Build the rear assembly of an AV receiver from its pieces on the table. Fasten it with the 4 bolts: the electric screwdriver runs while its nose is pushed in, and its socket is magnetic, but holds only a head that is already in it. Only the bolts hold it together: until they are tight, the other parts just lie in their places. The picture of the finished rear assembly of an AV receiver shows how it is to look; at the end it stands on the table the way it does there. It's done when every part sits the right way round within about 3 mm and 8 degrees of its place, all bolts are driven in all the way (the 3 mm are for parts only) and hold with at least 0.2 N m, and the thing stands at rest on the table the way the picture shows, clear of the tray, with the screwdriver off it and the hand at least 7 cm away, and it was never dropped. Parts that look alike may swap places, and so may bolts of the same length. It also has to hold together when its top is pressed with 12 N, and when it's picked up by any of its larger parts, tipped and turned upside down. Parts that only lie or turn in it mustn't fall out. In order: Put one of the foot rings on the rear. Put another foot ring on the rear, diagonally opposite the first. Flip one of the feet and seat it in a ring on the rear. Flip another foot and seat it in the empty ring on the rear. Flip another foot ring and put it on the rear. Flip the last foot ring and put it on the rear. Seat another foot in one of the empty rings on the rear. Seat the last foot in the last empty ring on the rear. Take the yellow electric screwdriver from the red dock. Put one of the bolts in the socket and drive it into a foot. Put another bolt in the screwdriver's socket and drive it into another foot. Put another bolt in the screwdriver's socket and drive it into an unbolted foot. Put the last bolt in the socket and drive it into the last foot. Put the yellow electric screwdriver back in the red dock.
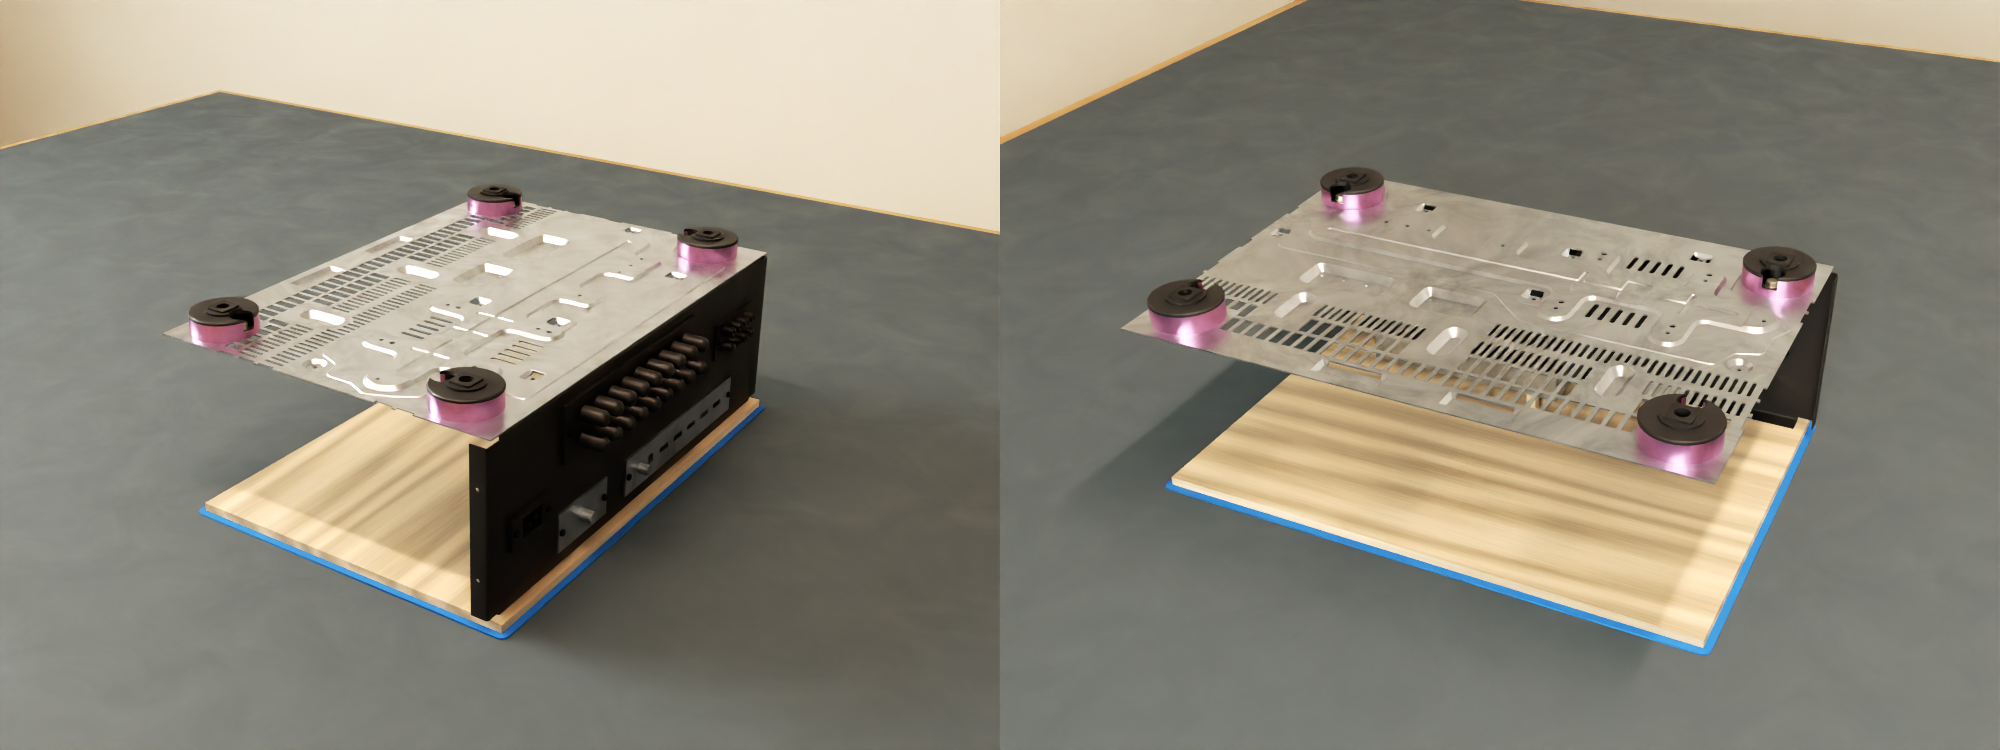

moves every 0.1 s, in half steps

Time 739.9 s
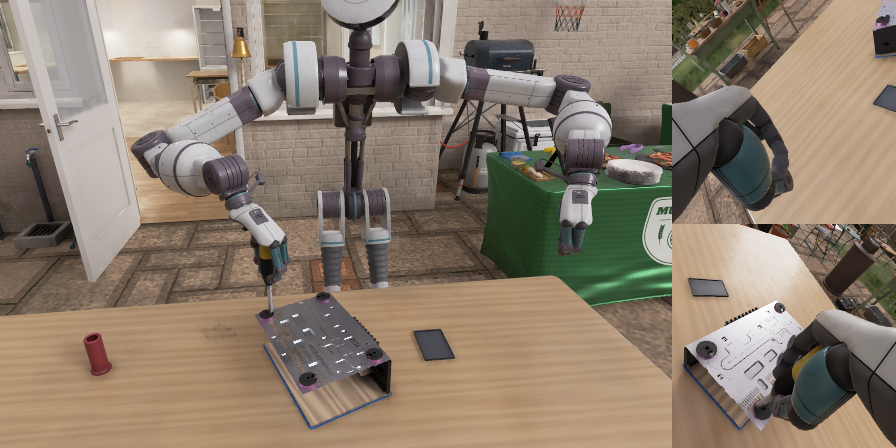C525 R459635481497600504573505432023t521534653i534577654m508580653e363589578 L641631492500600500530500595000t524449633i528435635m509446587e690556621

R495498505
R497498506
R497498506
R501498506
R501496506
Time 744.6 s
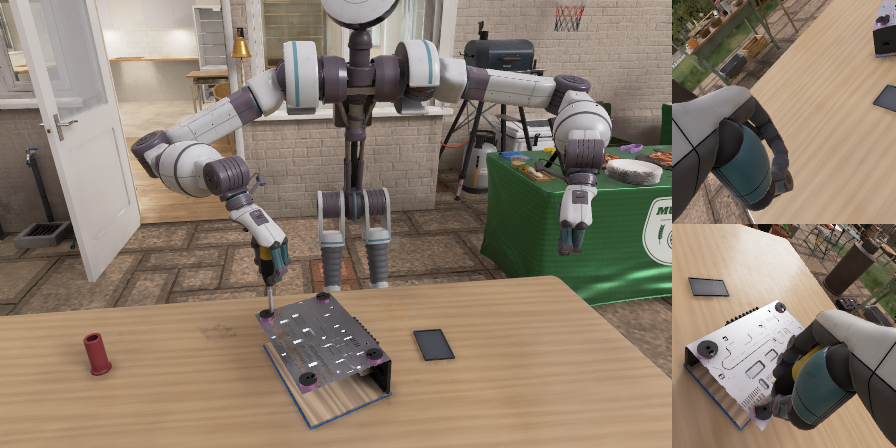C525 R459636481497600503573505432023t521534653i534577654m508580653e363590578 L641631492500600500530500595000t524449633i528435635m509446587e690556621

R496500499
R496498497
hold
R502500498
hold
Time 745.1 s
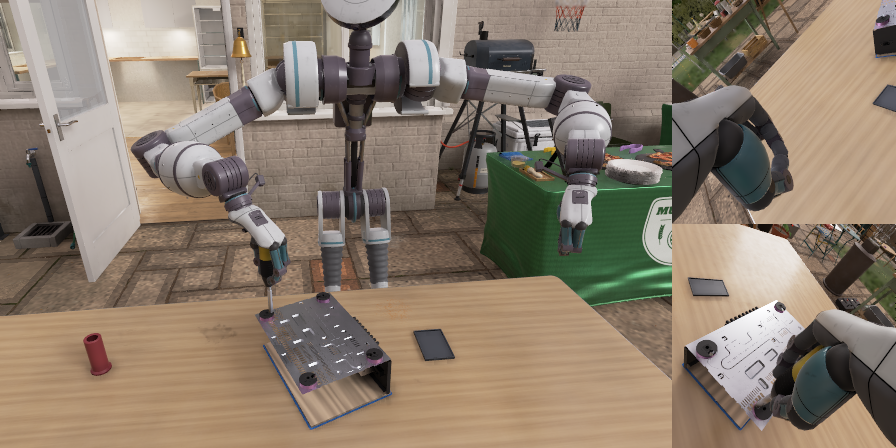C525 R459636481497600504573505432023t521534653i534577654m508580653e363590578 L641631492500600500530500595000t524449633i528435635m509446587e690556621

R502498500
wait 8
Rt501532489
hold
hold
hold
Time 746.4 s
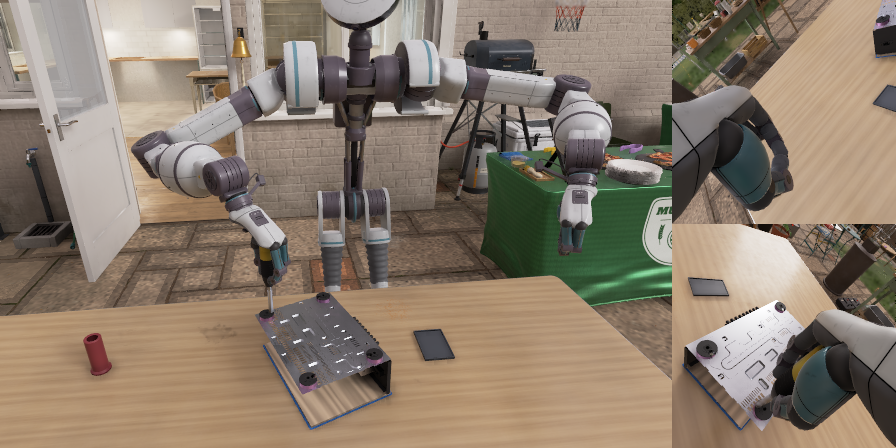C525 R459636481497600504573505432023t520534653i534576654m508580653e363590578 L641631492500600500530500595000t524449633i528435635m509446587e690556621

hold
hold
hold
hold
hold
hold
hold
R500500500
hold
hold
hold
hold
hold
R500498500
hold
Rt503532489
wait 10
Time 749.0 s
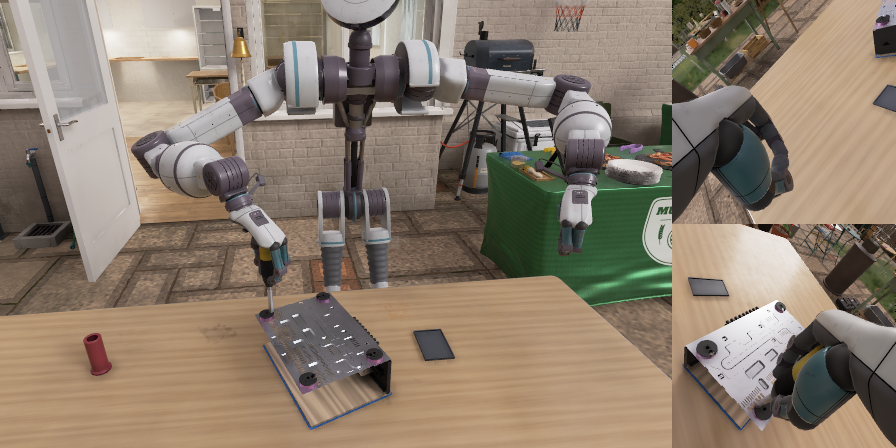C525 R459636481497600504573505432023t520534653i534576654m508580653e363590578 L641631492500600500530500595000t524449633i528435635m509446587e690556621

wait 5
Ri499489497
hold
hold
Rt503532488
Ri497490496
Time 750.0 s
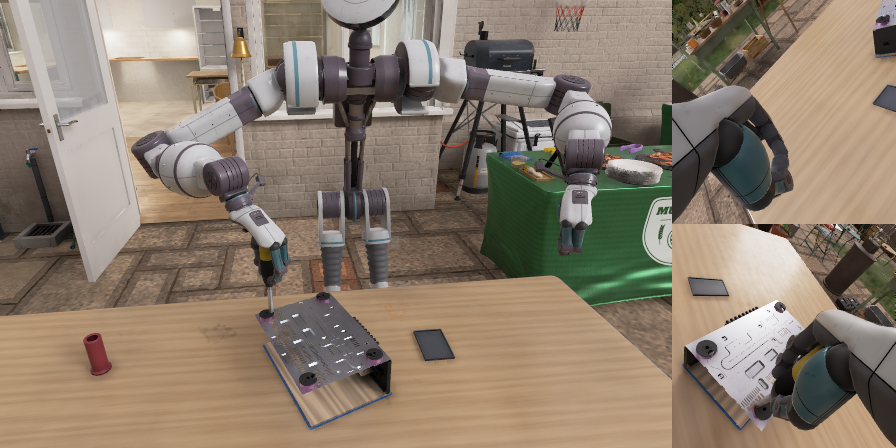C525 R459636481497600504573505432023t520534653i535576654m508580654e363590578 L641631492500600500530500595000t524449633i528435635m509446587e690556621

hold
hold
hold
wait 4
R500494500
R500490500
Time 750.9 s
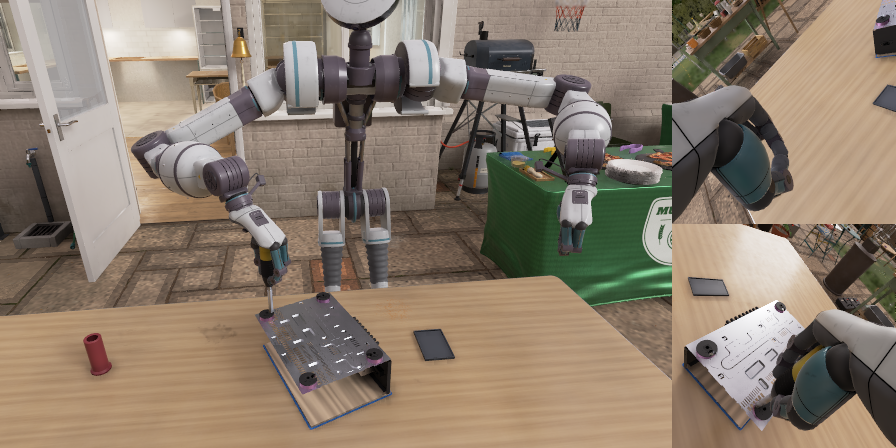C525 R459636481497600504573505432023t520535652i534577654m508580654e363590578 L641631492500600500530500595000t524449633i528435635m509446587e690556621

R500490500
hold
R498496502
R496496501
R495496503
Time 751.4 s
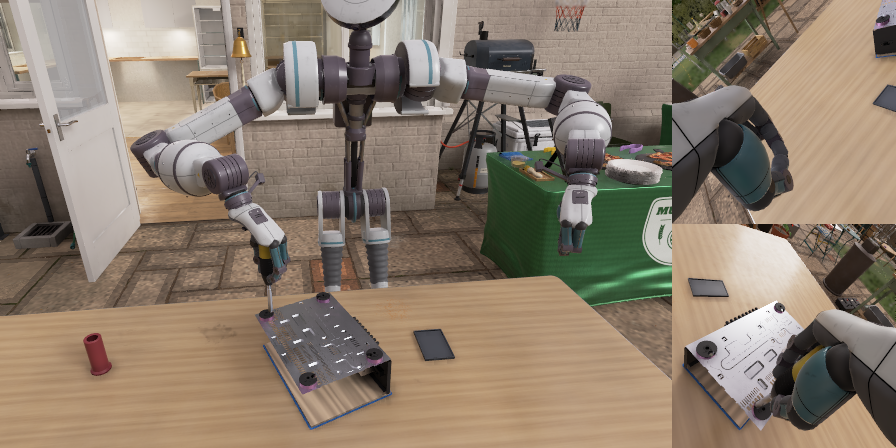C525 R458635481497600504573505432023t520535652i534577654m508580654e363589578 L641631492500600500530500595000t524449633i528435635m509446587e690556621

R495498505
R497498508
hold
R501498506
R503498505
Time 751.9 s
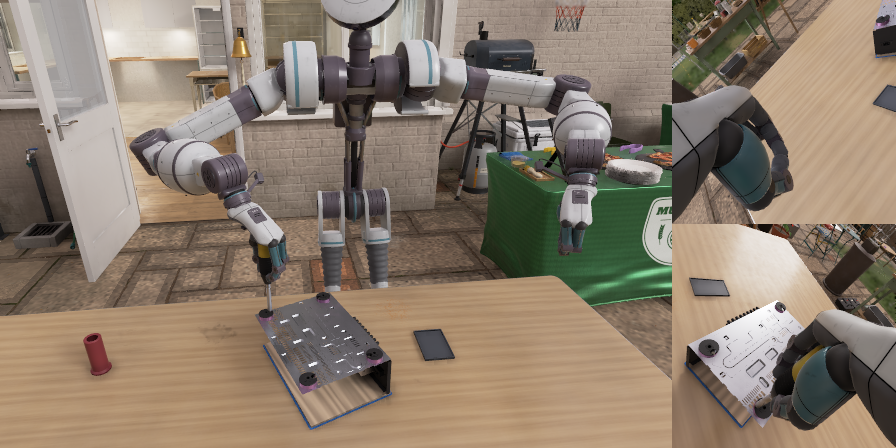C525 R458635482497600504573505432023t520535652i534577654m508580654e362588579 L641631492500600500530500595000t524449633i528435635m509446587e690556621

R505498505
R506498503
R506498501
R506498499
R507496497
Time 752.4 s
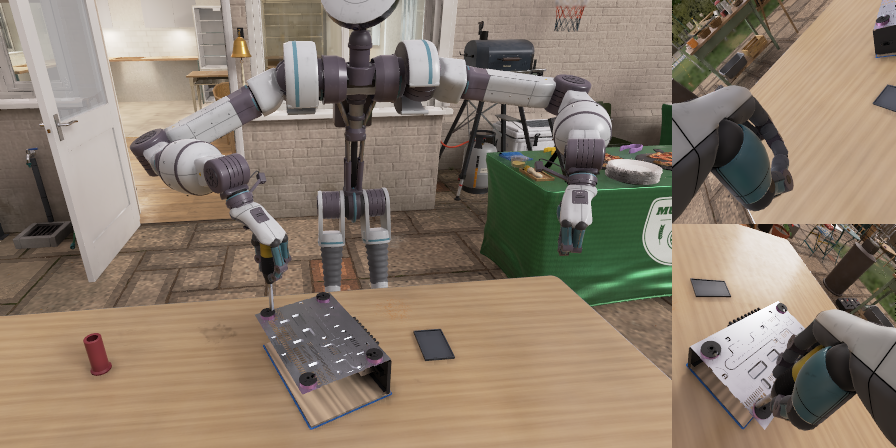C525 R459635483497600504573505432023t520535652i534577654m508580654e362589579 L641631492500600500530500595000t524449633i528435635m509446587e690556621

R507496497
R503498496
R501498494
R499498494
R499498494
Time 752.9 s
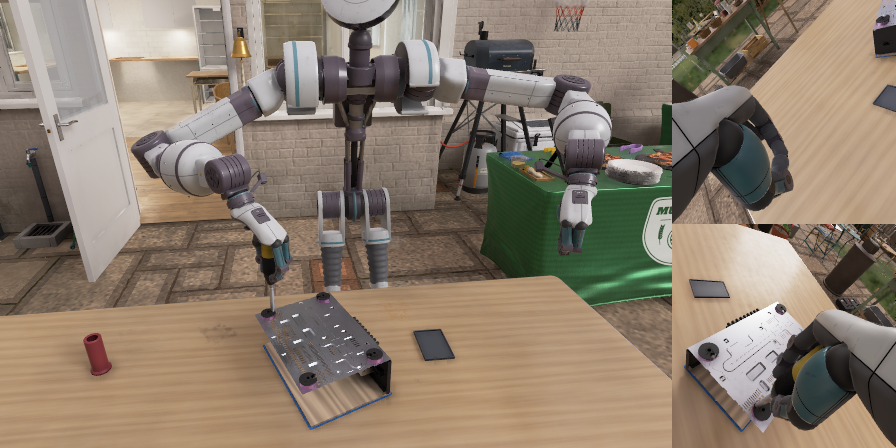C525 R460635482497600504573505432023t520535652i534577654m508580654e363590578 L641631492500600500530500595000t524449633i528435635m509446587e690556621

R497498495
R494496497
R496496499
hold
hold
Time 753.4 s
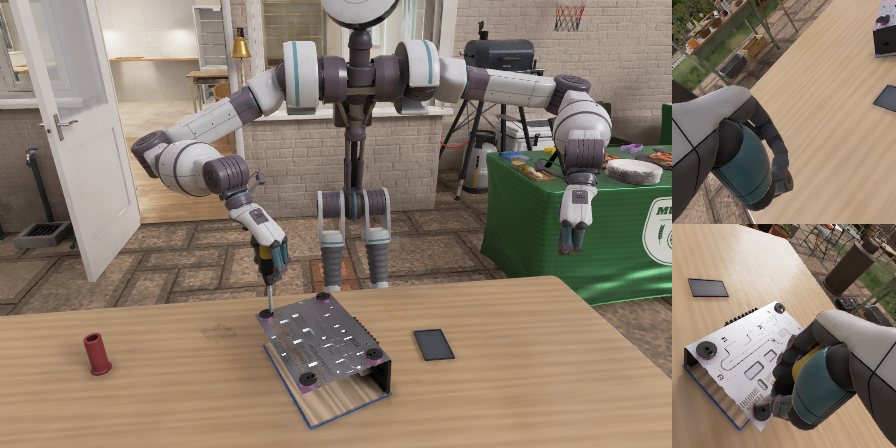C525 R459635481497600504573505432023t520535652i534577654m508580654e363590578 L641631492500600500530500595000t524449633i528435635m509446587e690556621

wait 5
R500498500
hold
R500500500
hold
R500500500
hold
hold
hold
R502500502
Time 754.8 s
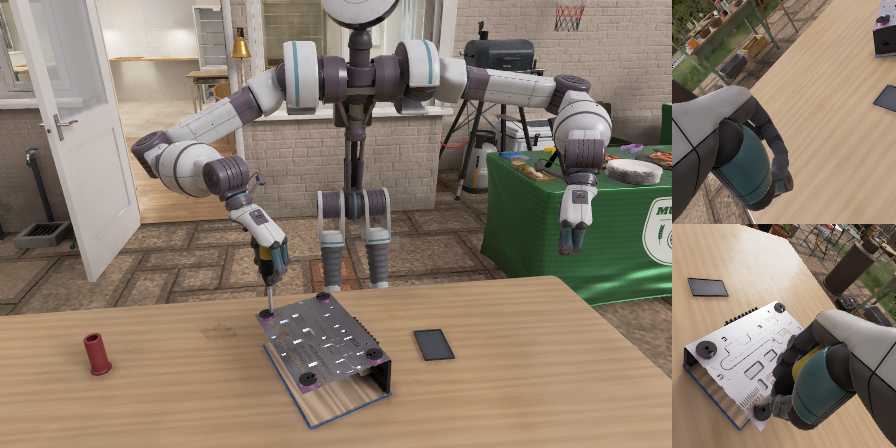C525 R459636481497600504573505432023t520535652i534577654m508580654e363590578 L641631492500600500530500595000t524449633i528435635m509446587e690556621

hold
hold
R502498500
R502498498
hold
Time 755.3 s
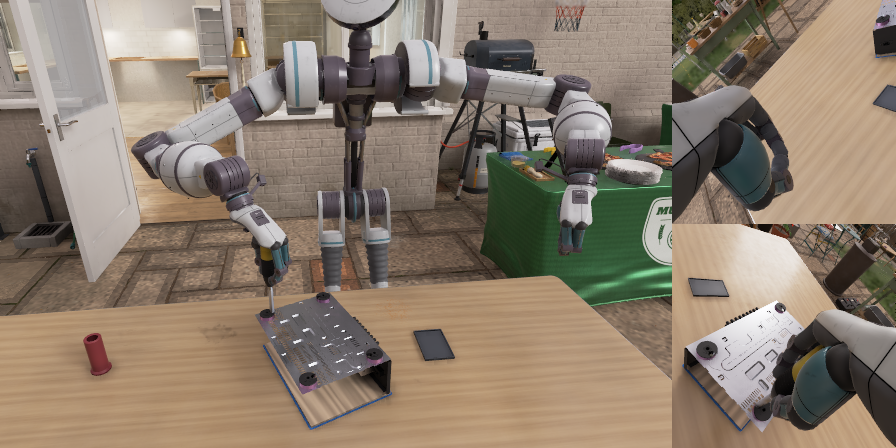C525 R459636481497600504573505432023t520535652i534577654m508580654e364590578 L641631492500600500530500595000t524449633i528435635m509446587e690556621

R499498496
R496500497
hold
R497498504
R501498504
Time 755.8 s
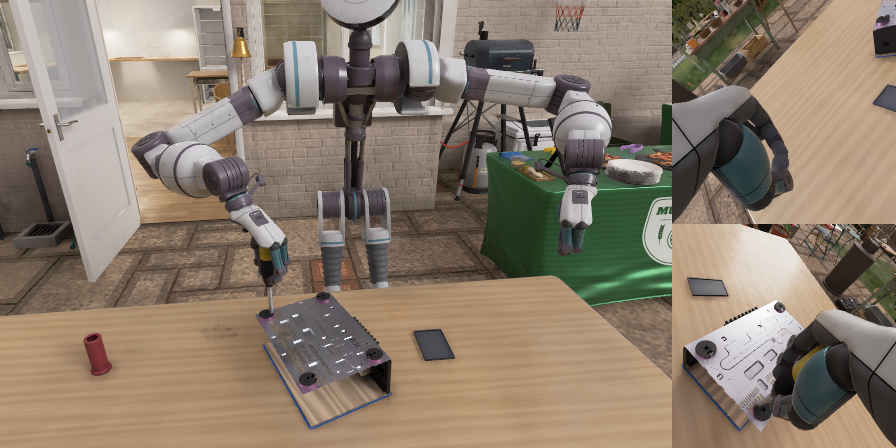C525 R459636481497600504573505432023t520535652i534577654m508580653e364590578 L641631492500600500530500595000t524449633i528435635m509446587e690556621

R501500506
hold
R498498502
R496500499
R496500497
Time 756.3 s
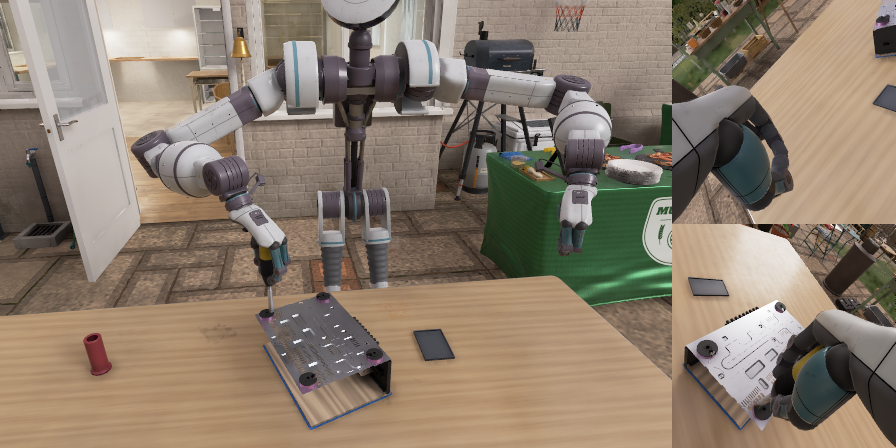C525 R458636481497600503573505432023t520535652i534577654m508580653e363590578 L641631492500600500530500595000t524449633i528435635m509446587e690556621

R498498498
R502498498
R504500499
hold
hold
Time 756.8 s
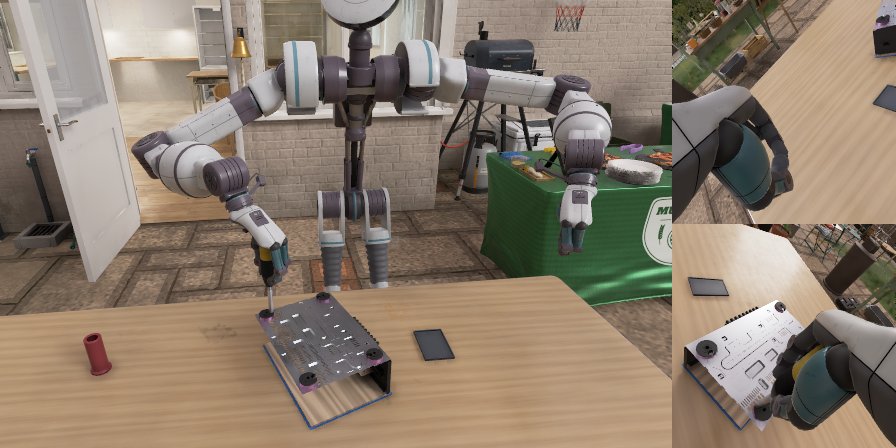C525 R459636481497600504573505432023t520534652i534576654m508580653e363590578 L641631492500600500530500595000t524449633i528435635m509446587e690556621

hold
R500498500
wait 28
R500496500
R500492500
R502488500m500482492
hold
R500494502
R496498501
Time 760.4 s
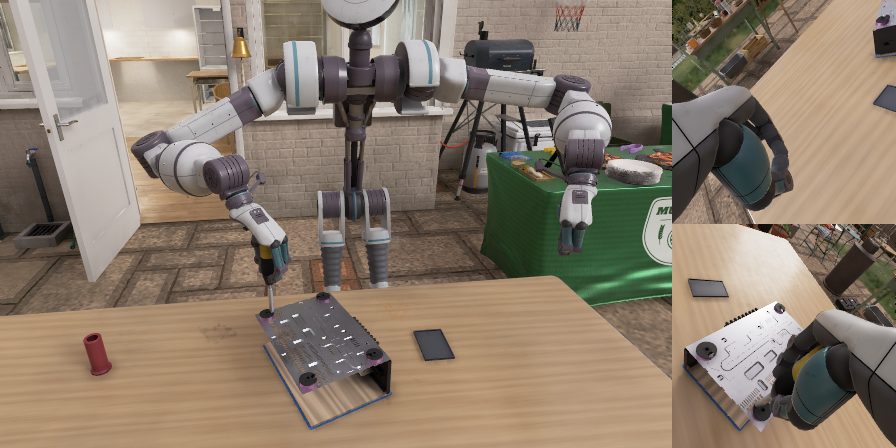C525 R459635481497600504573505432023t520534652i534577654m509580653e363590578 L641631492500600500530500595000t524449633i528435635m509446587e690556621

R494498501
R495498503
R495498505
R497498508
R499498506
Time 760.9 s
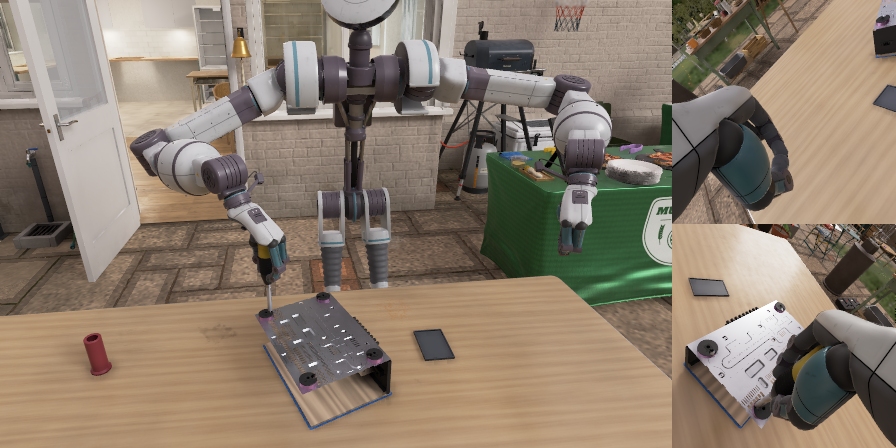C525 R458635482497600504573505432023t520534652i534577654m509580653e362588579 L641631492500600500530500595000t524449633i528435635m509446587e690556621

R501496506
R503496505
R505498505
R508498503
R508498501i498490497
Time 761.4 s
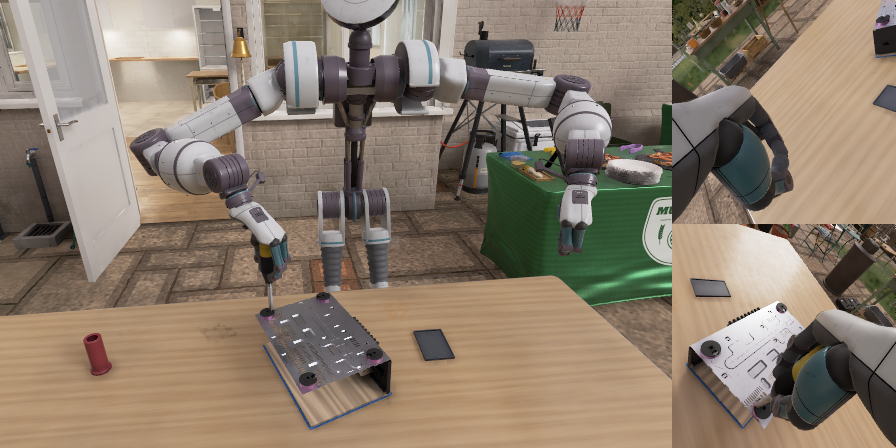C525 R459635483497600504573505432023t520534652i534577654m509580653e362588579 L641631492500600500530500595000t524449633i528435635m509446587e690556621

R506496499
R507498497t503532488
R505498497
R503498494
R499498494
